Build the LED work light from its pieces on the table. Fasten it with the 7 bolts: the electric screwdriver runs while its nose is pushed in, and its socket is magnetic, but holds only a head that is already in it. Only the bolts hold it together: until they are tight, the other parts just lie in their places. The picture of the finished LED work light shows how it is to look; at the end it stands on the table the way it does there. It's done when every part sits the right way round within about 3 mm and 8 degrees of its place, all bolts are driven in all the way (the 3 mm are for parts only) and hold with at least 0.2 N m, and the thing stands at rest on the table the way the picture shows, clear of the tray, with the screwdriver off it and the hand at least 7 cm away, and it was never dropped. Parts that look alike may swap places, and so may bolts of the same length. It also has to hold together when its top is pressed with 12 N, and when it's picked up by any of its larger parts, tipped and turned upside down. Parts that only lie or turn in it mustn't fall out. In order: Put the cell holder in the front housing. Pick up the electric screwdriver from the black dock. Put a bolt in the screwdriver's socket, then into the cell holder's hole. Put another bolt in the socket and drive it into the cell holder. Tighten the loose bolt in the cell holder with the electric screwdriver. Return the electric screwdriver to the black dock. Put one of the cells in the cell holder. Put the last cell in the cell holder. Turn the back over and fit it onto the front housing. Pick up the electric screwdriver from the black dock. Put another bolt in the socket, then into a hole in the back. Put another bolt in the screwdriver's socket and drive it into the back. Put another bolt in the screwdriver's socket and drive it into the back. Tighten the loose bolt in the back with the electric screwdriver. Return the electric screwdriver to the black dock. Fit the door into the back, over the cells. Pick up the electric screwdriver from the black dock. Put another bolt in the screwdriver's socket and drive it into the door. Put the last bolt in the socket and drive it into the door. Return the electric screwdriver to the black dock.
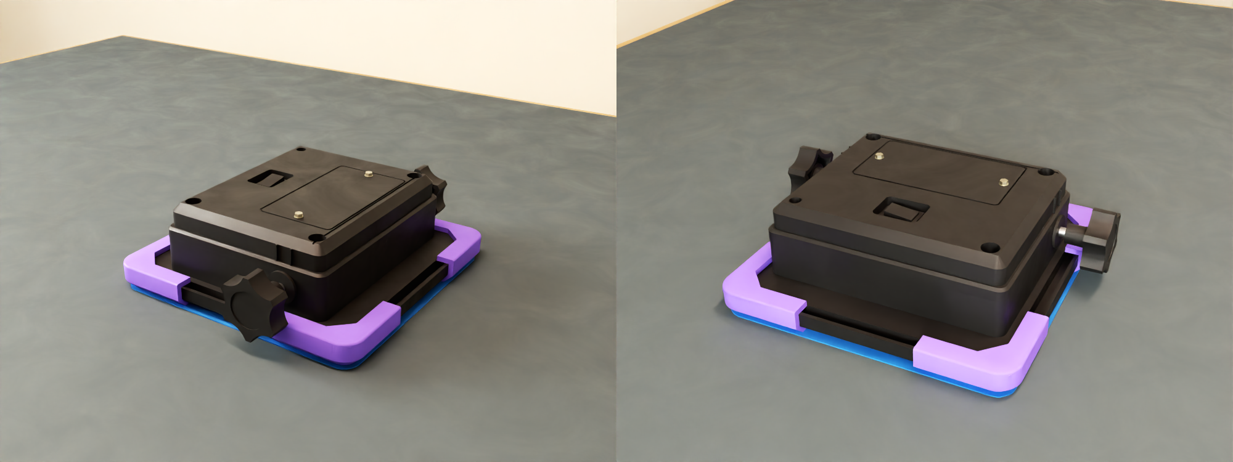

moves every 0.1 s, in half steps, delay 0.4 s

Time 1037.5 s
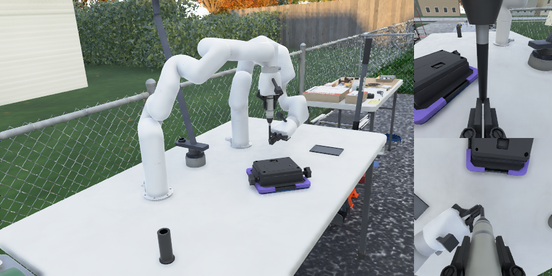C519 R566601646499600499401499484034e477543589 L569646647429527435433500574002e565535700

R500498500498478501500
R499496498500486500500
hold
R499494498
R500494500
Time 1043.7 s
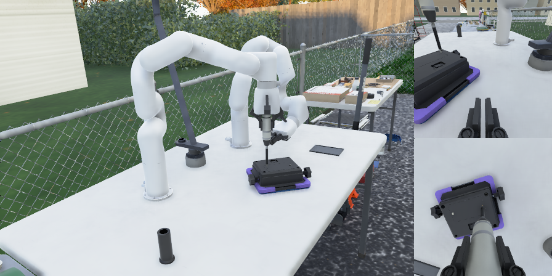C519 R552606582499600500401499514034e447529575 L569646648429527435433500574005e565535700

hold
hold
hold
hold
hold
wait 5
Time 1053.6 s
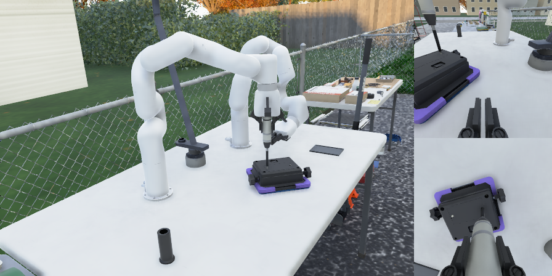C519 R552608581498600499401498514034e448529575 L569646648429527435433500574005e565535700

R500498500
hold
hold
hold
hold
hold
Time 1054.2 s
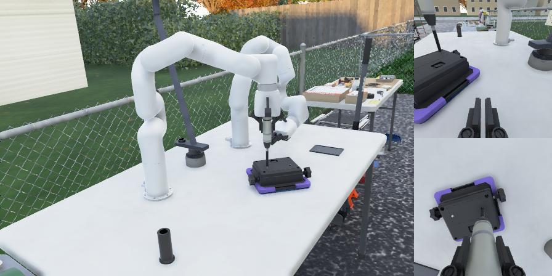C519 R552608581498600500401498514034e448529575 L569646648429527435433500574005e565535700

hold
hold
hold
hold
hold
hold
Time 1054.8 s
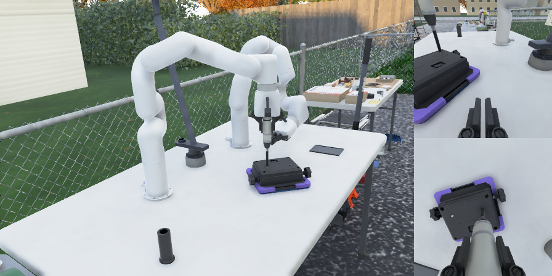C519 R552608581498600500401498514034e448529575 L569646648429527435433500574005e565535700

hold
hold
hold
hold
hold
hold
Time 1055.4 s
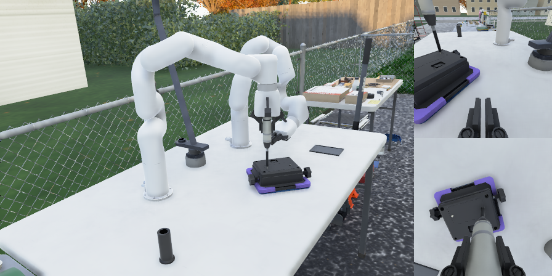C519 R552608581498600500401498514034e448529575 L569646648429527435433500574005e565535700

hold
hold
hold
hold
hold
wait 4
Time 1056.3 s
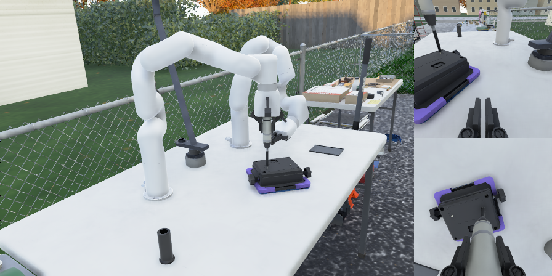C519 R552608581498600500401498514034e448529575 L569646648429527435433500574005e565535700

hold
hold
hold
hold
hold
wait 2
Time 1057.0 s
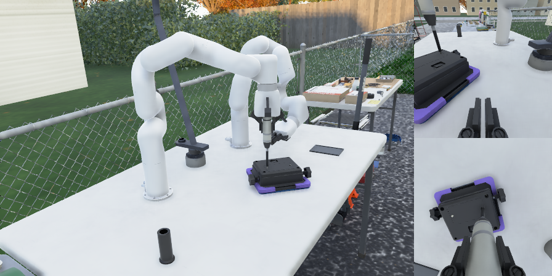C519 R552608581498600500401498514034e448529575 L569646648429527435433500574005e565535700

hold
hold
hold
hold
hold
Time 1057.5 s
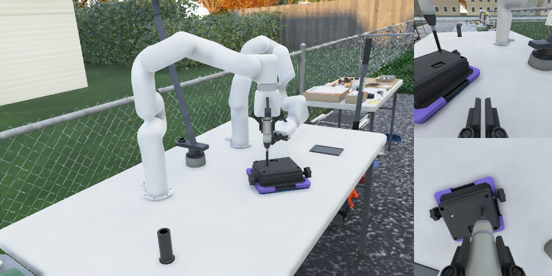C519 R552608581498600500401498514034e448529575 L569646648429527435433500574005e565535700

hold
hold
hold
hold
L500500500499500498500
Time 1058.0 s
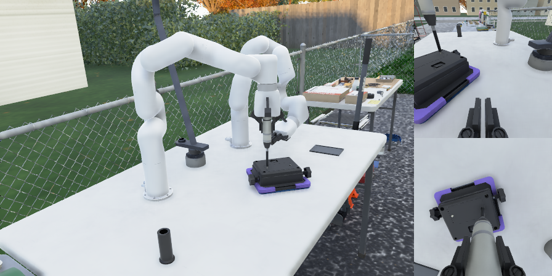C519 R552608581498600500401498514034e448529575 L569646648429527435433500574005e565535700

R500500500 L503500501501500497500
R500502500 L505498503506500494500
R500504500 L508496504513500487500
R500506500 L512492504516500480500
R498506501 L516490503522500476500
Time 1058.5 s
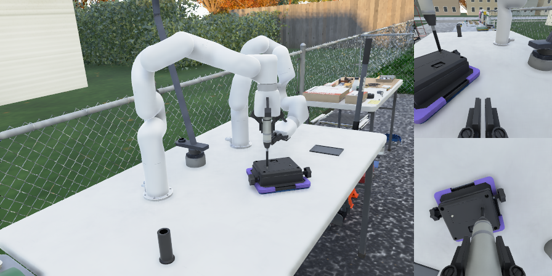C519 R552608581498600500401498514034e448529575 L569646648429527435433500574005e565534700

R498506501 L520488504523500473500
R496510501 L518488504525502473500
R498512501 L521486506527500472500
R498512501 L519486506527500472500
R498512501 L519486506526500470500e415502509
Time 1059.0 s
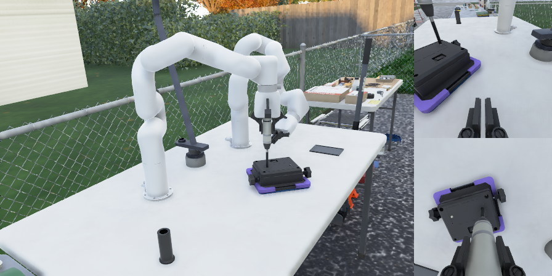C519 R552609581498600500401498514034e448529575 L571645648434544439432500574005e553530701

R498512501 L521484506526500470500
R498512501 L521484508527500472500
L523480507527500472500
L525478506526500470500
R498512501 L527476506526500470500
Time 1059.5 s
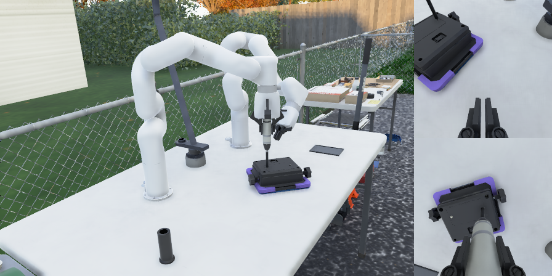C519 R552610581498600500401498514034e448529575 L576641650448571453433500574005e531529704

L530476507527500472500
L532474508527502472500
L535470511525502473500
L542466513525500473500e468512487
R496512501 L547466514523500473500
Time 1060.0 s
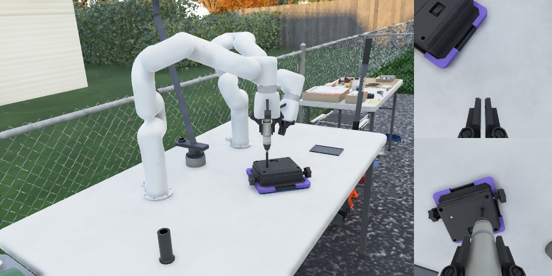C519 R552610581498600500401498514034e448529575 L583636652468590471432500574005e515531706

L544472511520500479500
L539480508516500484500
L526490508509500491500
R498512501 L515496506504500494500
hold
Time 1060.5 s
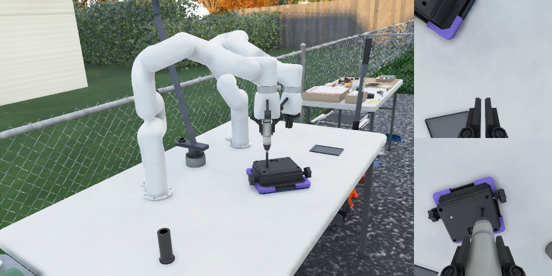C519 R552610581498600499401498514034e448529575 L593628655491599492433500574005e507534704

L502500499
R498512501
hold
hold
hold
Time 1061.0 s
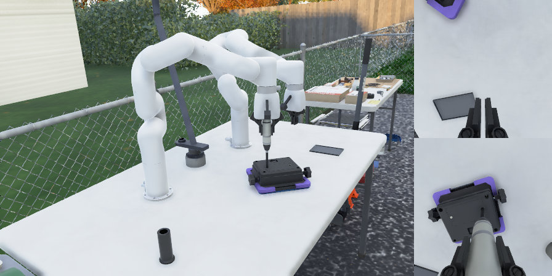C519 R552611581499600499401499514034e448529575 L599625657500600500433500574005e507534703

R498512501
hold
hold
R497512499
hold
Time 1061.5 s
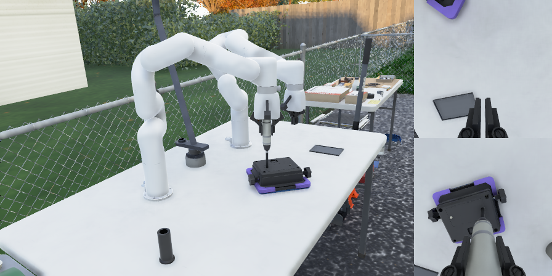C519 R552611581499600499401499514034e448529575 L599626657500600500433500574005e507534703

hold
R498512501
hold
hold
hold
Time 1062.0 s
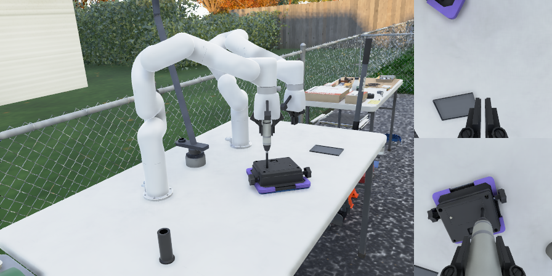C519 R552611581499600500401499514034e448529575 L599626657500600500433500574005e507534703

hold
hold
hold
hold
hold
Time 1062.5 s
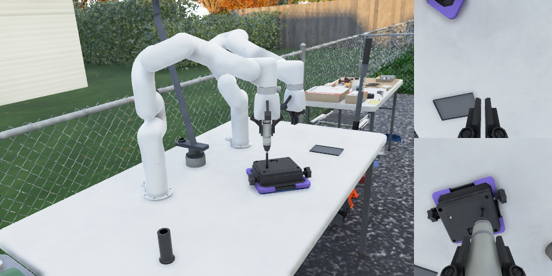C519 R552611581498600500401499513034e448529575 L599626657500600500433500574005e507534703

hold
hold
hold
hold
hold
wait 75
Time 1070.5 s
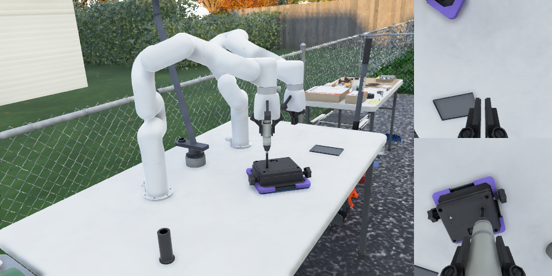C519 R552611581498600500401499514034e448529575 L599626657500600500433500574005e507534703

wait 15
R498510501
R498506501
R497502499
R497498499
R499492498
R499482498
R498470494
R493458479
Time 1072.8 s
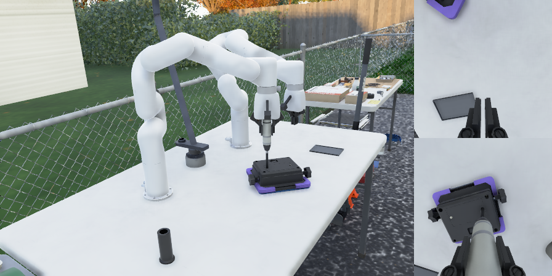C519 R552611581499600500401499514034e448529575 L599626657500600500433500574005e507534703

R486458458
R477460436
R467462420
R457472409
R453472404
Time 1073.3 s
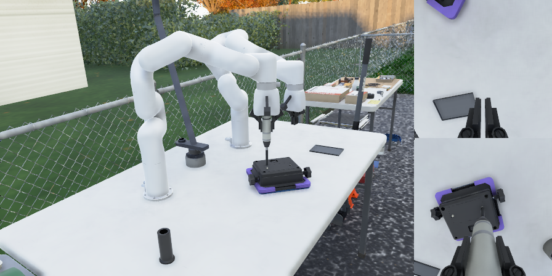C519 R551606580499600500401499514034e446529575 L599626657500600500433500574005e507534703

R451476409
R445480411
R438482409
R432484411
R431486411
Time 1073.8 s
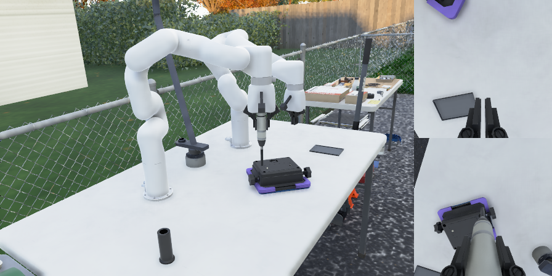C519 R543598559499600500401499514034e438528574 L599626657500600500433500574005e507534703

R433488413500498500500
R433488413
R431488413
R432492415
R431490413
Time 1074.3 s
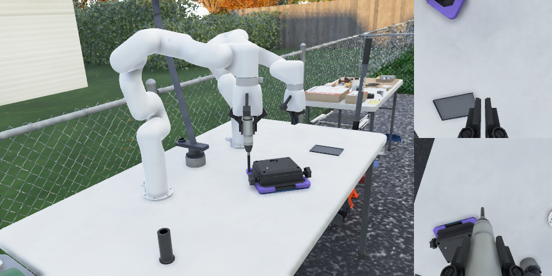C519 R527594536499600500401499514034e428529575 L599626657500600500433500574005e507534703

R430494418
R427496419498500501500
R423500420
R424502422
R419504422
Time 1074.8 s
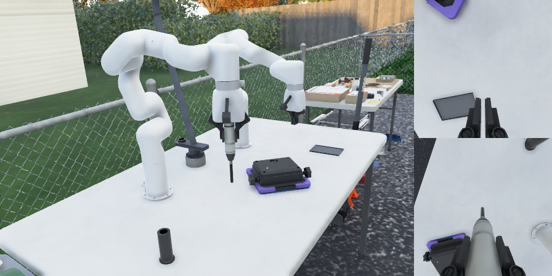C519 R509592513499600501401499513034e424529576 L599626657500600500433500574005e507534703

R418508426
R417510428
R417510433
R413512434
R412516437
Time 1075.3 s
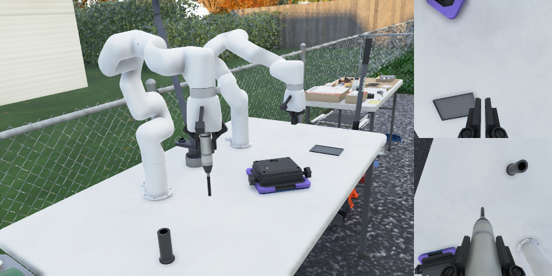C519 R489592493499600500401499513034e423529575 L599626657500600500433500574005e507534703

R424518447
R434518459
R451514472
R472506484
R487502492498498501500
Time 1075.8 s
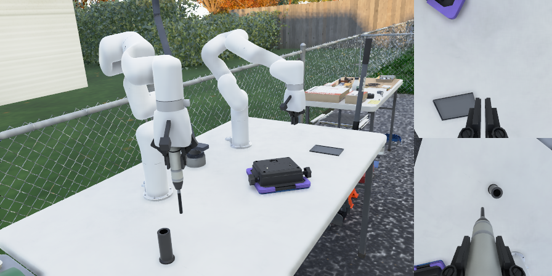C519 R466596474499600501401499513034e426529572 L599626657500600500433500574005e507534703

hold
hold
hold
hold
hold
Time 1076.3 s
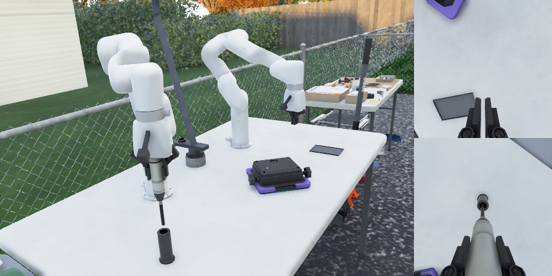C519 R456599468499600500401499512034e427529571 L599626657500600500433500574005e507534703

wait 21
R501504502
R501514502
R500530500498500501500
R499542498
R501552502
R499556504
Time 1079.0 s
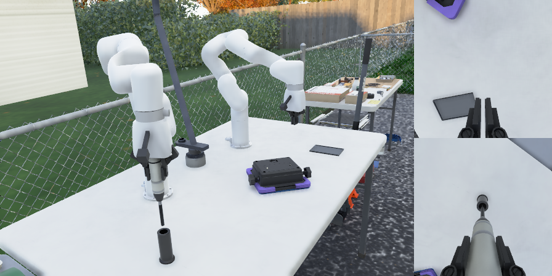C519 R456599468499600500401499512034e427529571 L599626657500600500433500574005e507534703

R499562503
R498562501
R500554500
R499542498
R499530498
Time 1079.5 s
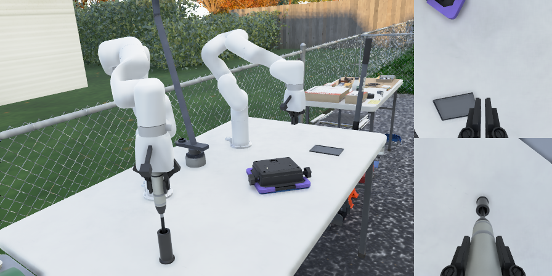C519 R457611469498600499401499512034e428529570 L599626657500600500433500574005e507534703

R501526502
R500512500
R500506500
hold
hold
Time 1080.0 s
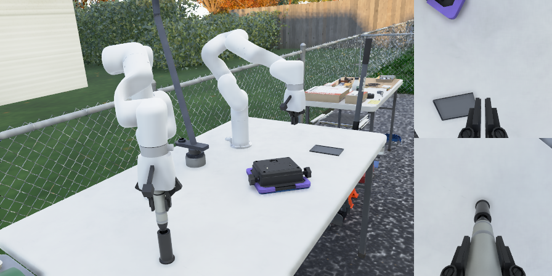C519 R456624469498600499401499512034e432529567 L599626657500600500433500574005e507534703

hold
hold
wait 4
R500500500
R500502500
R500504500
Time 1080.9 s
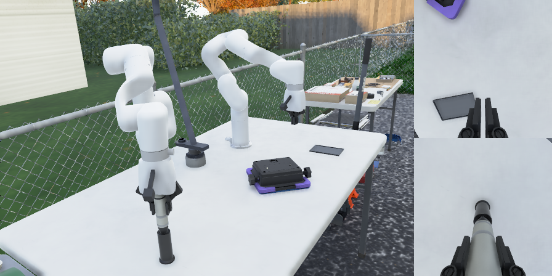C519 R456627469499600499401499512034e432529566 L599626657500600500433500574005e507534703

hold
R500502500500500500524
R500500500
hold
hold
hold
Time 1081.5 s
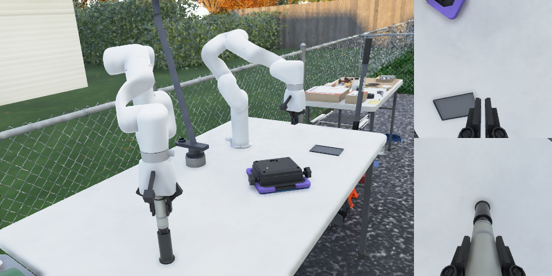C519 R456627469499600499401499512034e433529566 L599626657500600500433500574005e507534703

hold
hold
hold
hold
hold
